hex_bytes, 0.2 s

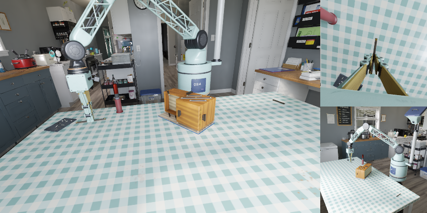R -399 351 726, -1 100 -1, 19 -1 -98, 8. Base. Camera 430, -2 39 92, 100 6 0

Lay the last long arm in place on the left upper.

9E77DA6E18028039E6FFF800800800
